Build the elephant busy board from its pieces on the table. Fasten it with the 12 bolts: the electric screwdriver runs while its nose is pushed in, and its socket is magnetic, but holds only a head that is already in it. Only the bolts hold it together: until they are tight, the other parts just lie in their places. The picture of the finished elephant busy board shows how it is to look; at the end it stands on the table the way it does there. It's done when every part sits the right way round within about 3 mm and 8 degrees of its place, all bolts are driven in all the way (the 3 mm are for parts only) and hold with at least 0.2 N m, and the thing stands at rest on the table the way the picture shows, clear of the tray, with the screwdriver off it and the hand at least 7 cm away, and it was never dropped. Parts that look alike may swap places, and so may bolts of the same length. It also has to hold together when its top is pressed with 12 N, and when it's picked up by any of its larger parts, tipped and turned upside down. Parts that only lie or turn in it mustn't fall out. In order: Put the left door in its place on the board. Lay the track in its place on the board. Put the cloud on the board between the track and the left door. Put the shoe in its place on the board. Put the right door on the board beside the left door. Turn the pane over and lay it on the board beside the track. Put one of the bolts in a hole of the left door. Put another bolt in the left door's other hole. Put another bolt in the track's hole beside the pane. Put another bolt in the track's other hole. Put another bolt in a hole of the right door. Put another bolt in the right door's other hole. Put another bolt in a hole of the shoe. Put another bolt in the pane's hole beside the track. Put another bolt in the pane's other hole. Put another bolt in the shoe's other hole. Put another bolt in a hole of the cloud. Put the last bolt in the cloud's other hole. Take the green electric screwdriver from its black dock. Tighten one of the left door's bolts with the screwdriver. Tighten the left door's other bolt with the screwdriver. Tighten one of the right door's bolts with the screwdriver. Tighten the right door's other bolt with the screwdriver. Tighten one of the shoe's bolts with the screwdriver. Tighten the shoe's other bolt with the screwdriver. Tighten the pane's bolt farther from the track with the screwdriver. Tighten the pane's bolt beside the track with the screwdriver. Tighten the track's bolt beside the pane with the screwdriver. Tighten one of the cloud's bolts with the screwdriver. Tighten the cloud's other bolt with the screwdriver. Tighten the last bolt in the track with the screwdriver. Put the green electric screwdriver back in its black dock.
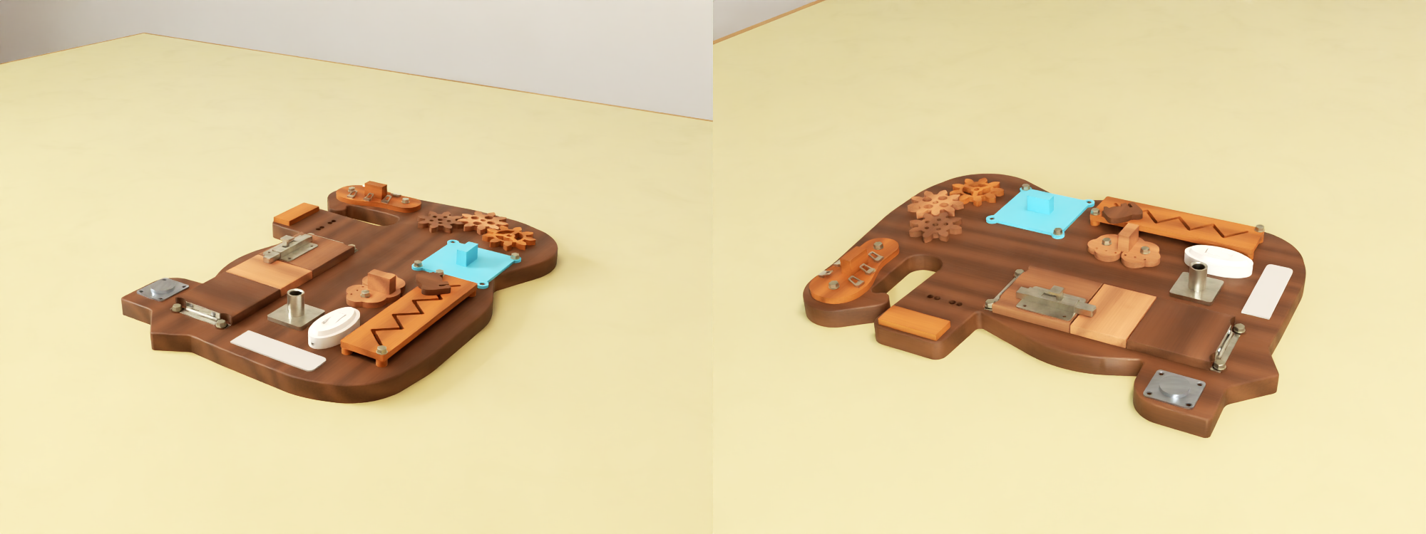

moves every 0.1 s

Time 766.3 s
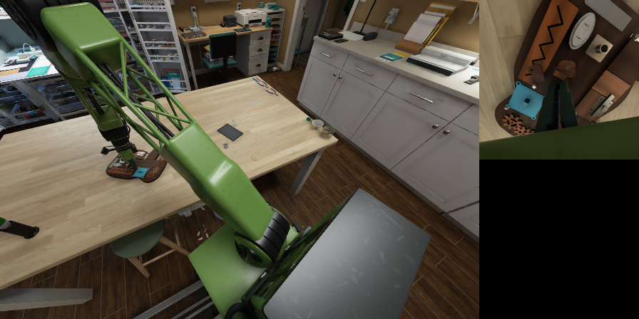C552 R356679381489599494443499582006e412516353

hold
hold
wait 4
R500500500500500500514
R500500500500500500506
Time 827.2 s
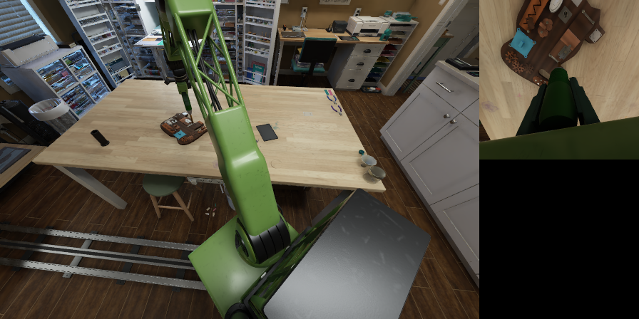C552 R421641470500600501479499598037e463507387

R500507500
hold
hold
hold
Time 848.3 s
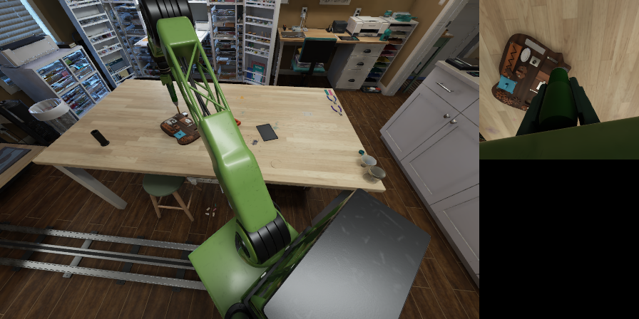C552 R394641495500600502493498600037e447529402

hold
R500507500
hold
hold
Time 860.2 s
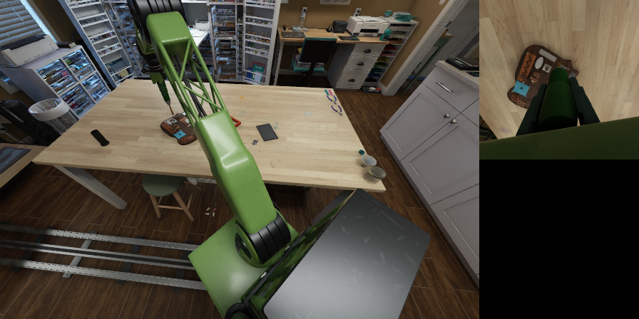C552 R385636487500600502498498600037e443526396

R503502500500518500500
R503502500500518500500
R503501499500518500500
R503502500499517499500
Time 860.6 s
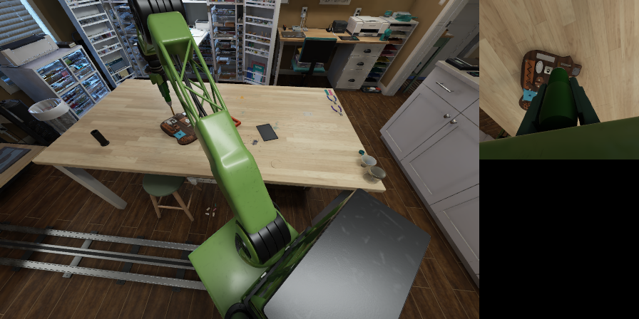C552 R387637487501600502522498598037e444525396

R502502499500515499500
R501502500500510500500
R501501499
hold
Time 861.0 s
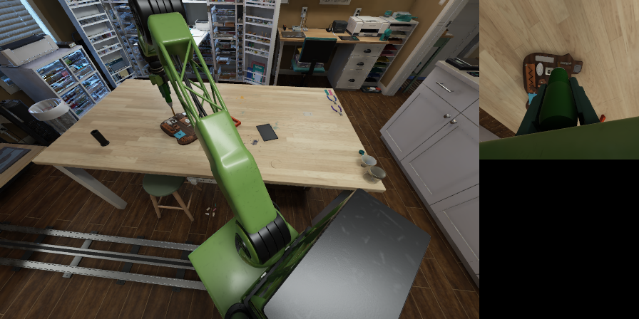C552 R388639487501600501537498593037e444526397

R500500500500500500500
hold
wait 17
R500499499
R499500499
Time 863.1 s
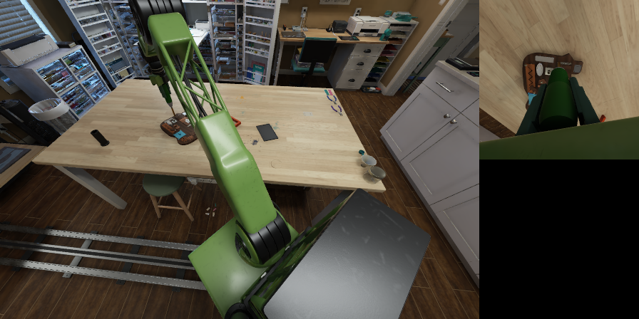C552 R388639487501600501537498593037e443526397

R499501500
R500501500
hold
R500501499
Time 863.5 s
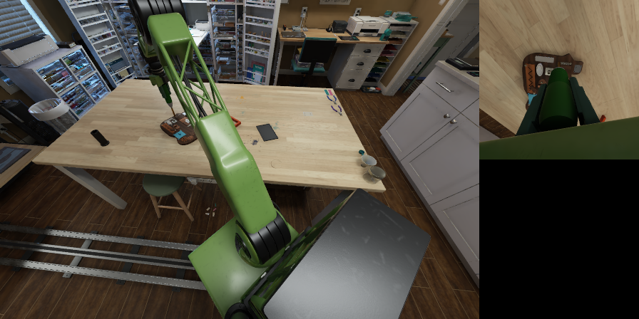C552 R388639487501600502537498593037e443526397

hold
R500501499
R500500499
hold
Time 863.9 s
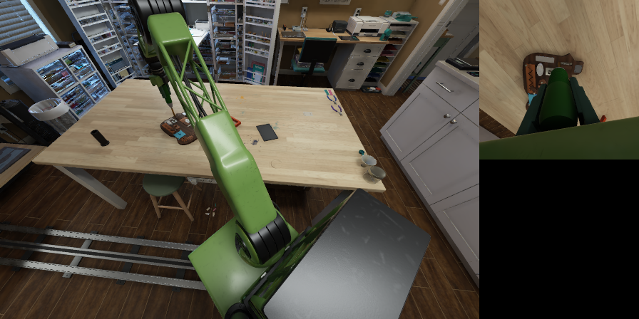C552 R388639486501600502537498593037e443526397

R500500500
R500500501
R500500502
R499501502
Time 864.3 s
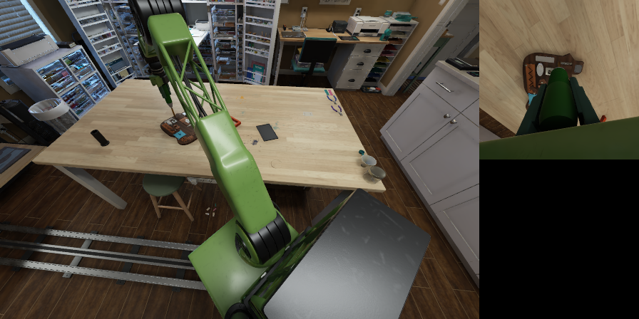C552 R388639487501600501537498593037e443527397

hold
R500500500
hold
hold
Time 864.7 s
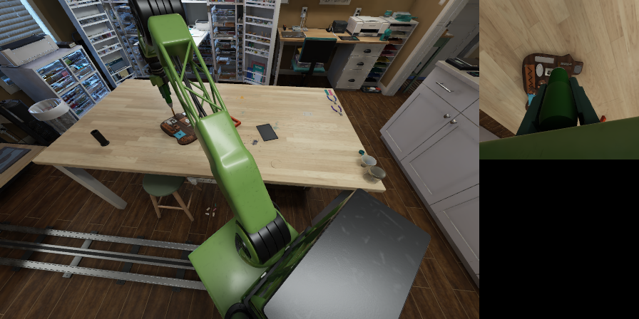C552 R388640487501600501537498593037e443527397

hold
hold
hold
hold
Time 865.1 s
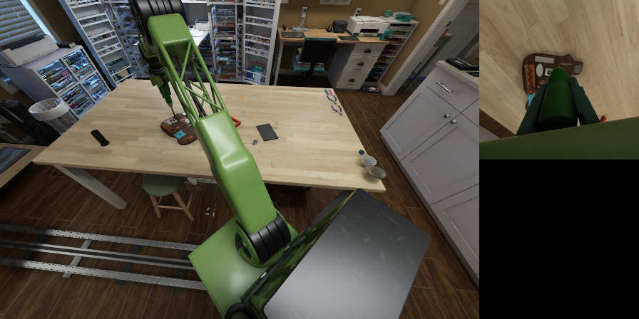C552 R388640487501600501537498593037e443527397

hold
hold
hold
hold
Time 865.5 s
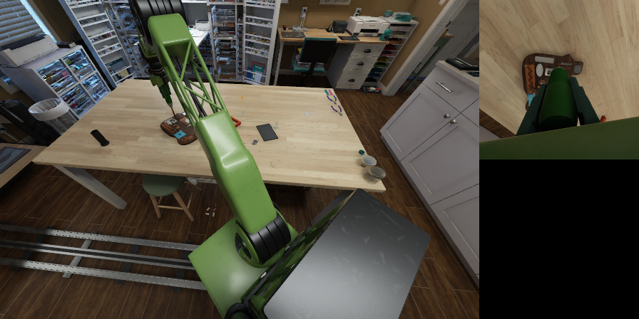C552 R388640487501600501537498593037e443527397

hold
hold
hold
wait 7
R500502500
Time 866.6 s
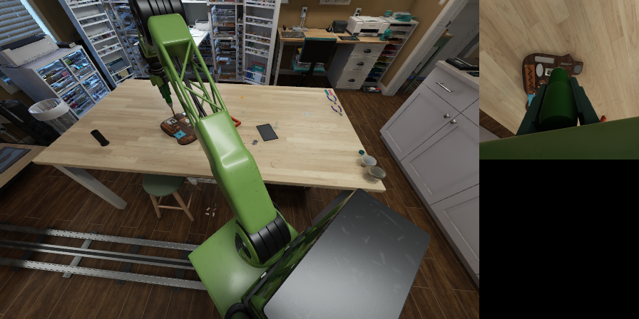C552 R388640487501600501537498593037e443527397

R500504500
R500505500
R500505500
hold
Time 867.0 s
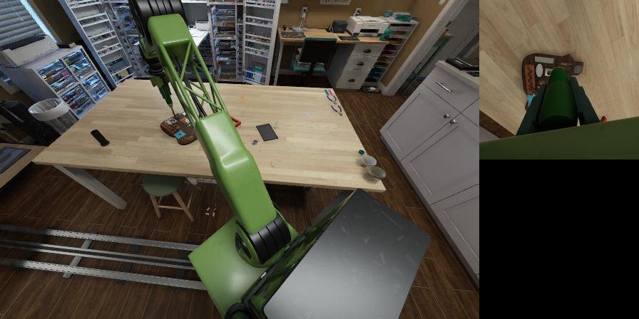C552 R388640487501600502537498593037e443527397

R500505500
R500506500
hold
R499506500
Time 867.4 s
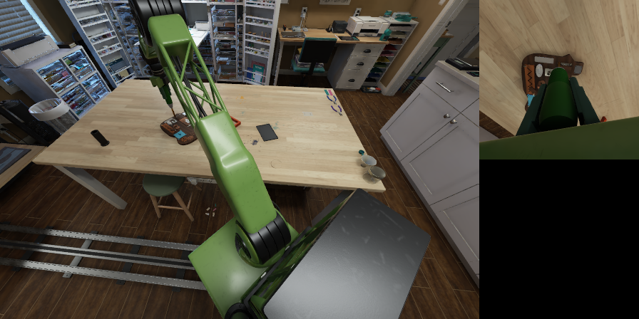C552 R388641487501600502537498593037e443527398

R499507500
hold
hold
hold
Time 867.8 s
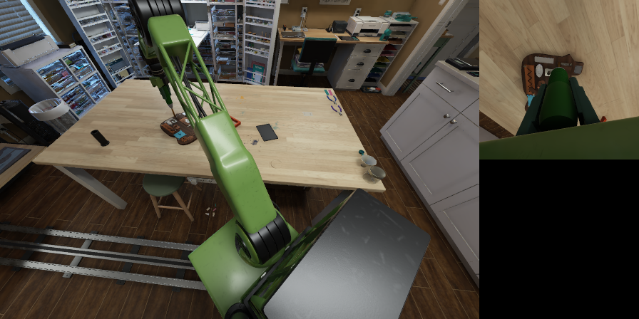C552 R387641487502600502537498593037e443527398

hold
R500507500
hold
hold
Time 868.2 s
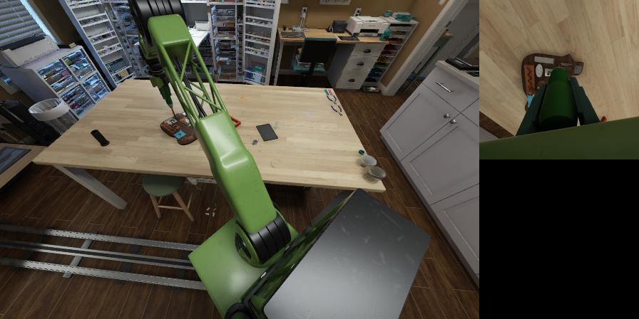C552 R387641487501600502537498593037e443527398

hold
R500507501
hold
hold
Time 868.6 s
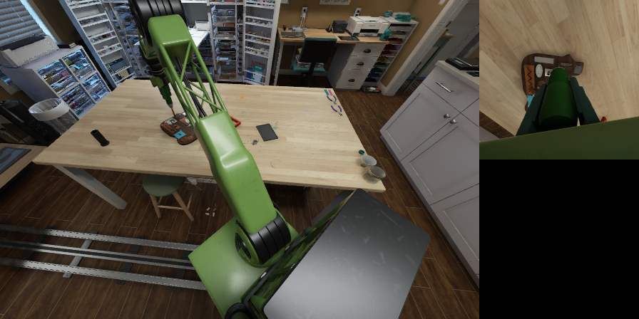C552 R387641487501600501537498593037e443527398

R500507500
hold
hold
R499507500
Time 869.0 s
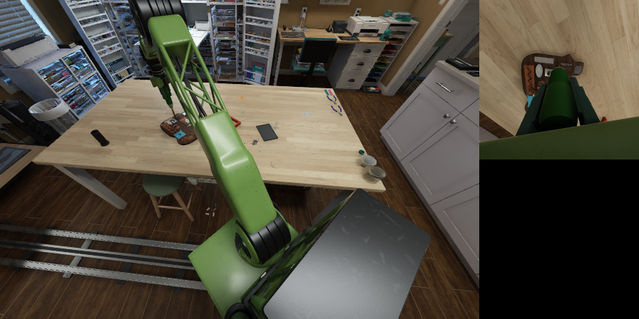C552 R388641487501600501537498593037e443527398

hold
hold
R500507500
hold
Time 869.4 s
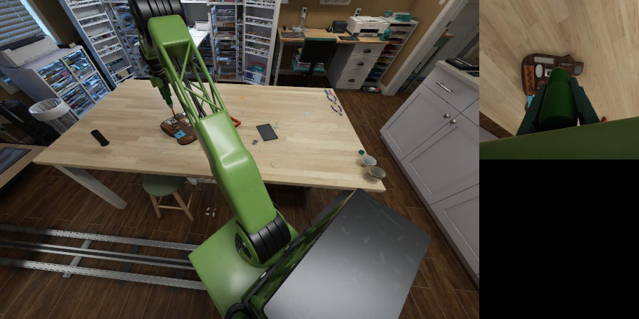C552 R387641487501600502537498593037e443527398

hold
R500507500
hold
hold
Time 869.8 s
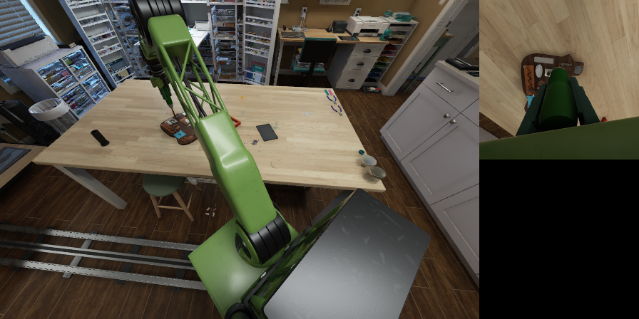C552 R387642487501600502537498593037e443527398

R499507500
hold
R500507501
hold
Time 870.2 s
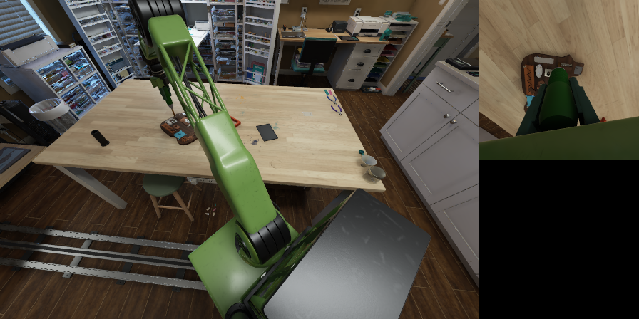C552 R387642487501600502536498593037e443528398

R500507500
hold
hold
hold
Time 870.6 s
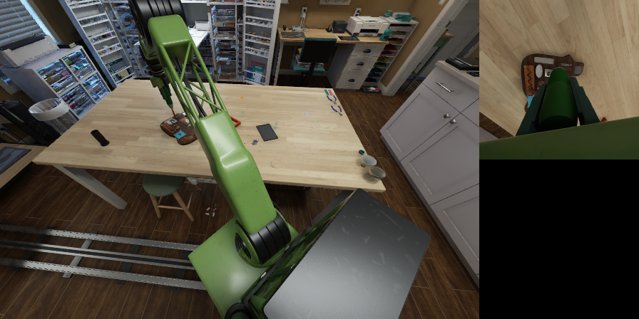C552 R387642487501600502536498593037e443528398

hold
R500501500500499500500
R500490500500496500500
R500482500500495500500
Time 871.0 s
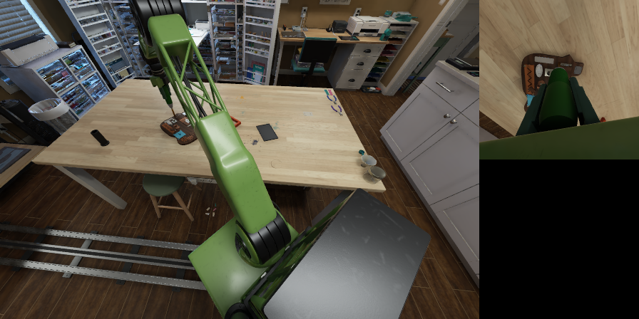C552 R387640487501600502534498594037e443527397

R500481500
R500485500
hold
hold
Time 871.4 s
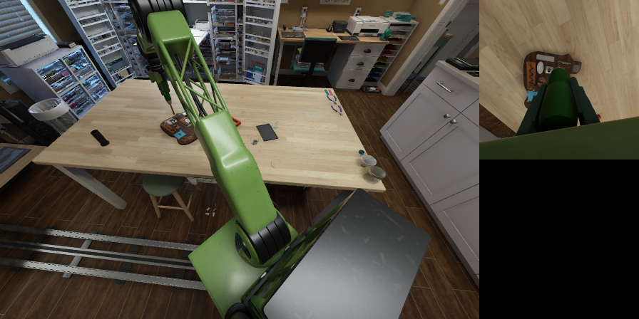C552 R387635487501600502532498595037e444525396

hold
R500498500
hold
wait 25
R504499498
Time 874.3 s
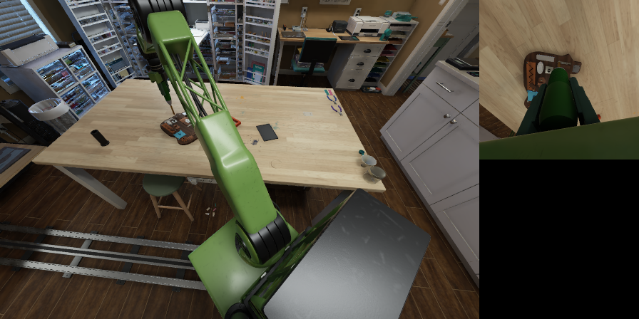C552 R388635487501600502532498595037e444525396

R515499492
R527498486
R537497482
R543498479
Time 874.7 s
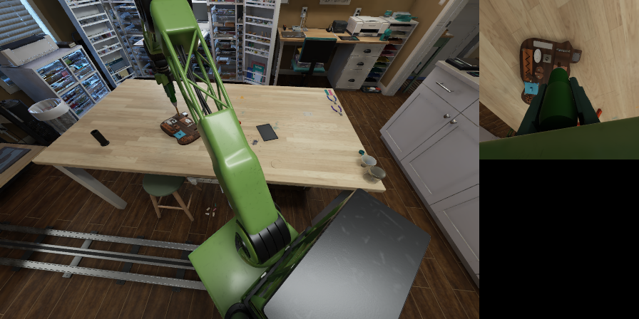C552 R400635481501600502532498595037e450518392

R545498478
R544498477
R544498478
R545498478
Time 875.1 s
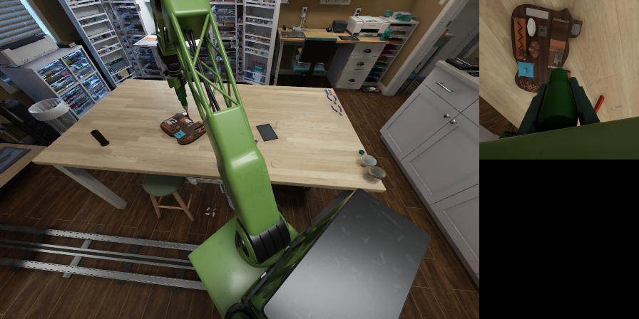C552 R419635471501600502532498595037e461507386

R544498478
R543499478
R540499480
R535498483
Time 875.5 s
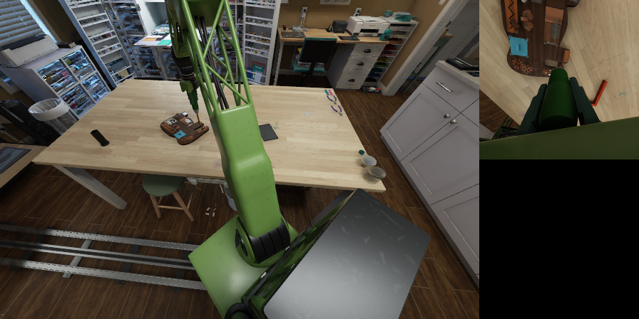C552 R436635462501600502532498595037e471499380

R526498487
R517499492499500500500
R507499497
hold
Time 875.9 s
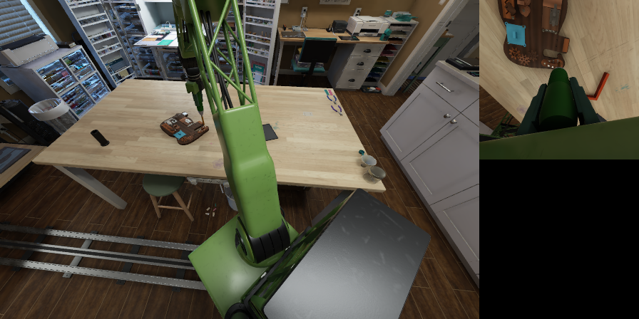C552 R442635459501600501532499595037e476496377

hold
hold
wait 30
R503500499
R508503497
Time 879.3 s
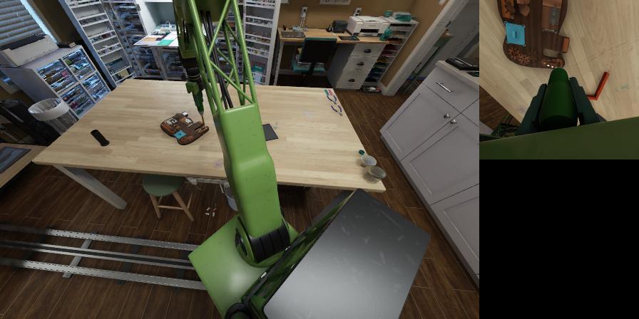C552 R443636459501600501532499595037e476496377

R508505497501500501500
R504504499
R501502499500500500500
R500501500
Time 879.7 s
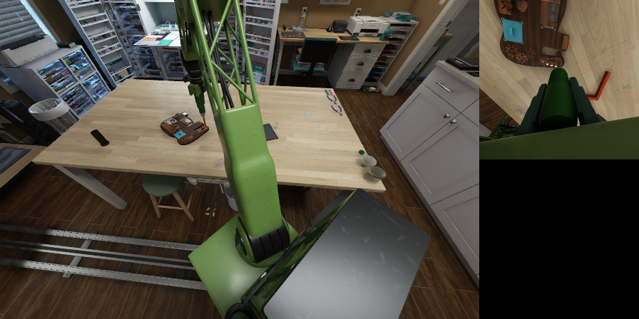C552 R445638458500600502532498595037e477496378

R500500500
R499500500
R499501499
hold
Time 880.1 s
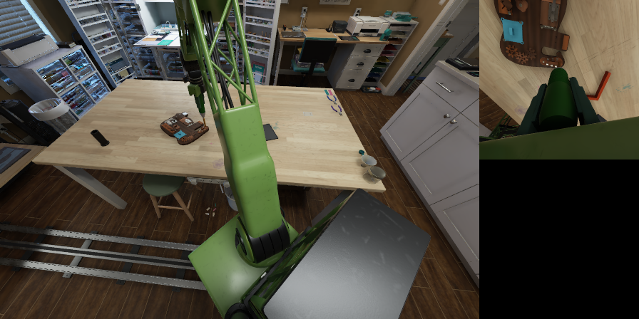C552 R445638458500600502532498595037e477496378

hold
R500501500
hold
hold
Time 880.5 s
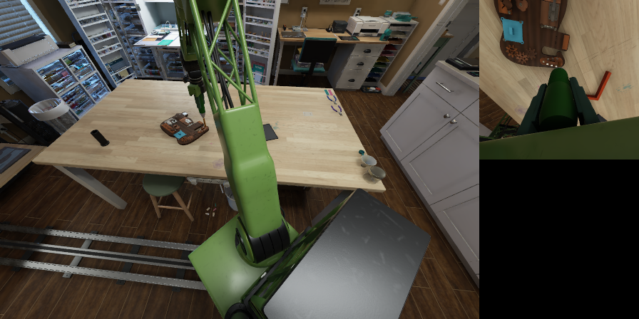C552 R445638458500600501532499595037e477496378

hold
hold
hold
hold
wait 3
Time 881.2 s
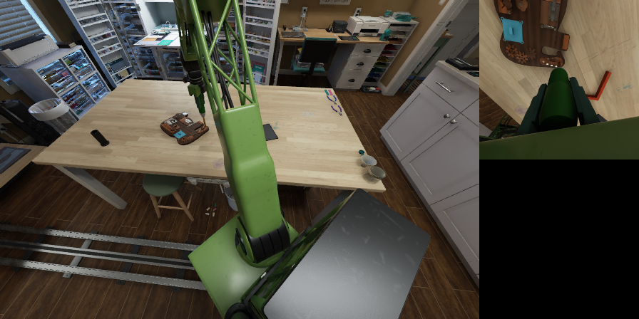C552 R445638458500600501532499595037e477496378

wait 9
R500502500
R500504500
R499504501
R499504501
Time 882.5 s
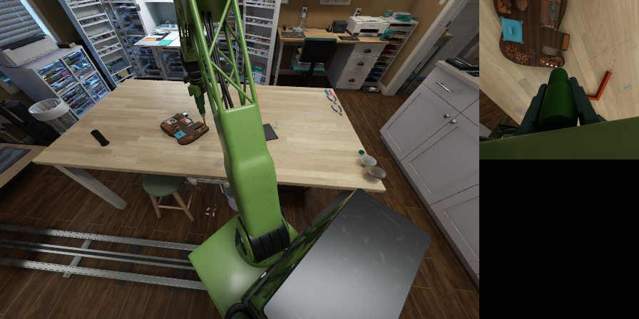C552 R445639458500600501532499595037e477496378

hold
R500503500
R500504500
R500505500
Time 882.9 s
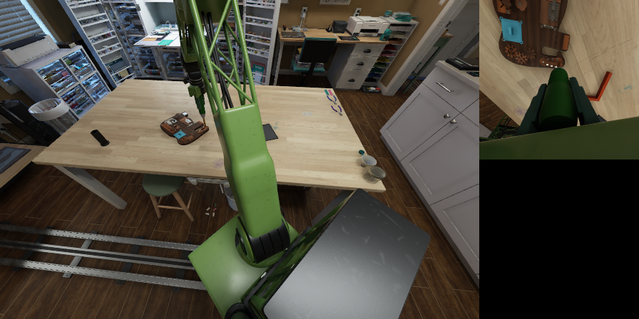C552 R445640458500600502532498595037e476496379

hold
R499504501
R499505501
hold
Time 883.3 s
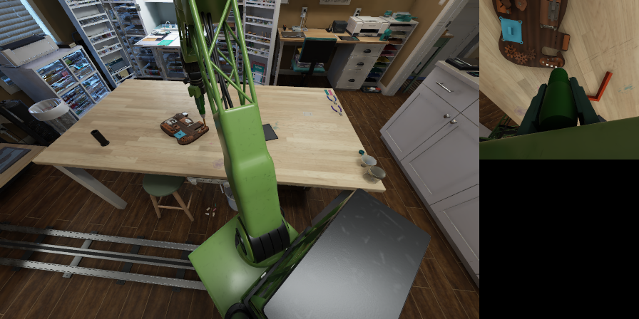C552 R444640458501600501532499595037e476497379

R500505500
hold
R500506500
hold
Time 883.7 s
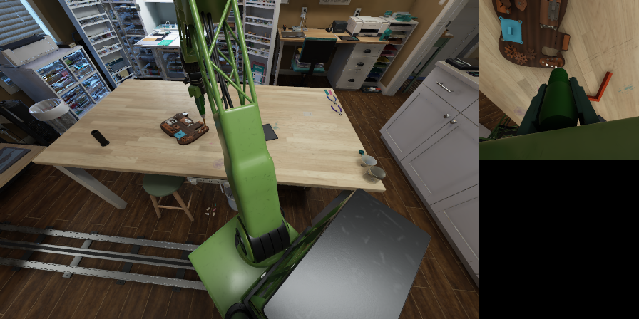C552 R445640458500600502532498595037e476497379

hold
hold
hold
hold
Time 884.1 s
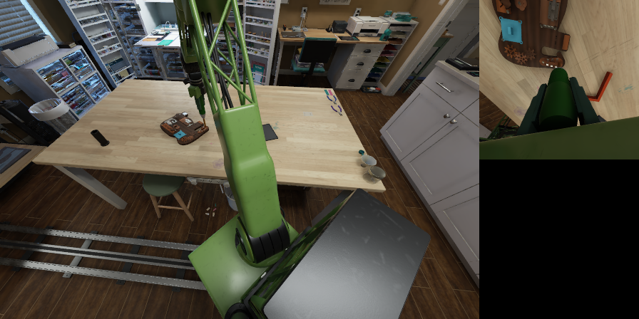C552 R445640458500600502532498595037e476497379

hold
hold
hold
R499506501
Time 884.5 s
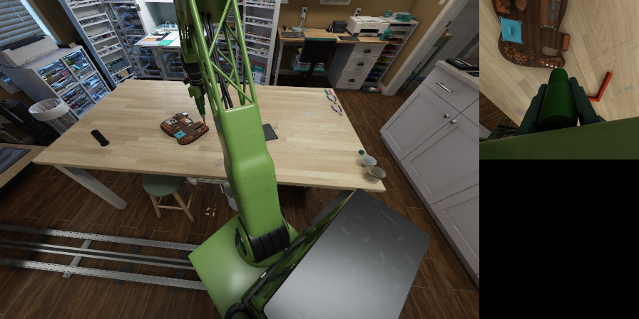C552 R445640458500600502532498595037e476497379

hold
hold
R500505500
hold
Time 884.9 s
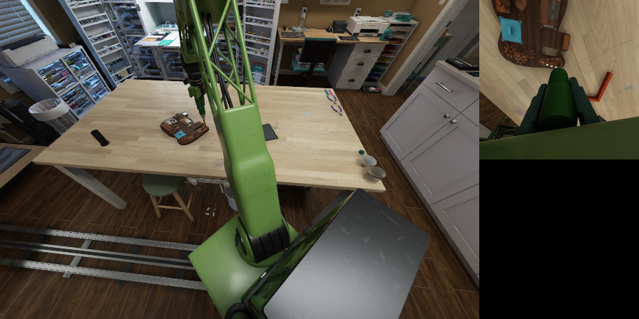C552 R444640458500600501532499595037e476497379

R500506500
hold
hold
hold
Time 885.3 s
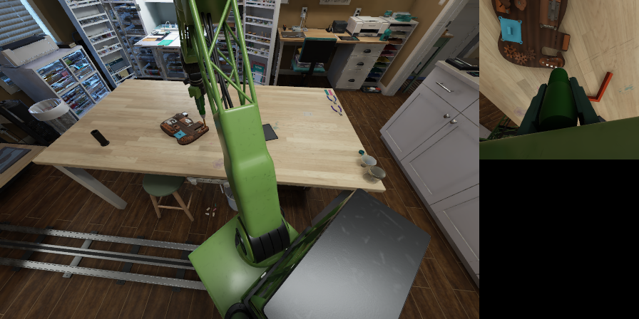C552 R445641458500600502532498595037e476497379

hold
hold
hold
R499506501
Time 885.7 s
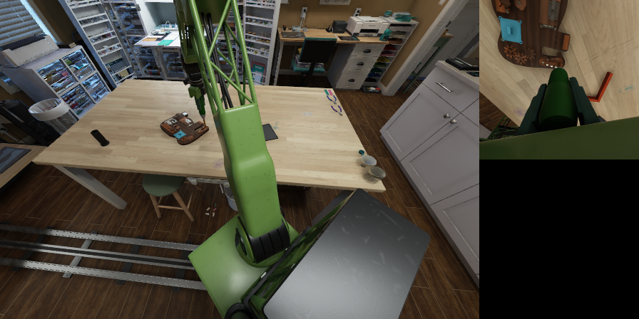C552 R445641458500600502532498595037e476497379

hold
hold
R500506500
hold
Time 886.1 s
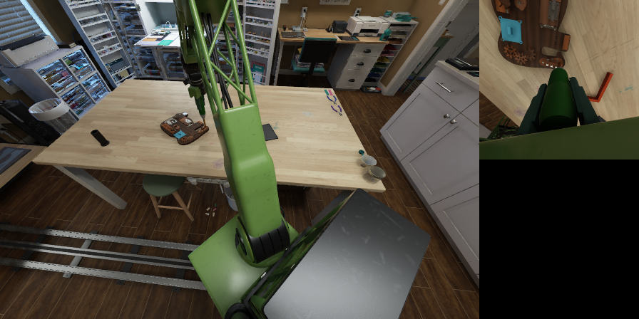C552 R444641458500600501532499595037e476497380

hold
hold
R500500500500498500500
R500489500500496500500
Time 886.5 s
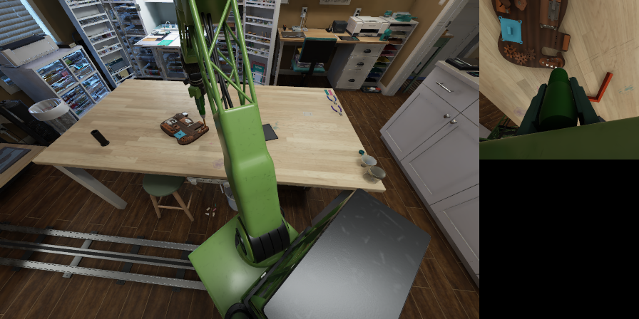C552 R445641458500600501531499595037e476497379

R500481500500495500500
R500480500
R500486500
hold
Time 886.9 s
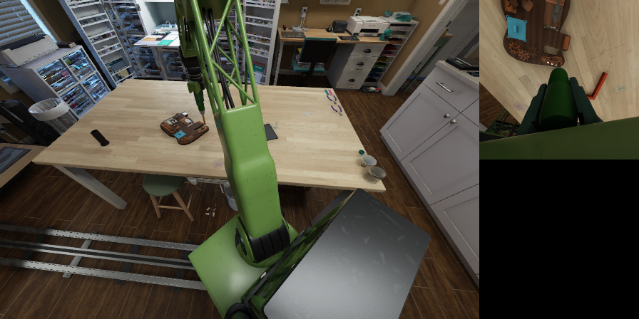C552 R444634458500600501527499596037e478494376

hold
hold
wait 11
R498499498
R492499492
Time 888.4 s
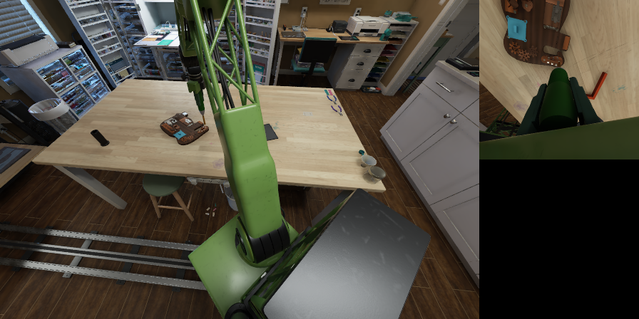C552 R444634458500600501527499596037e478494376

R486500485
R481501480
R480501480
R484500484
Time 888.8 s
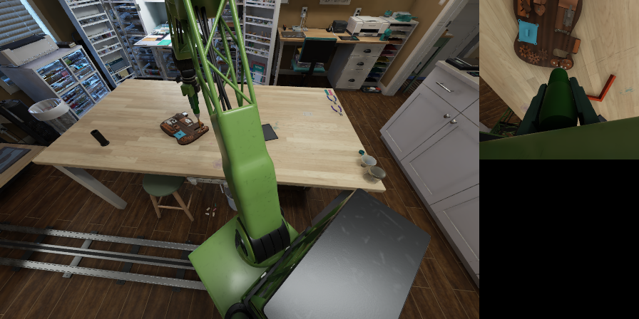C552 R437635451500600502527498596037e474493372

R490499489
R496499495
R499499499
hold
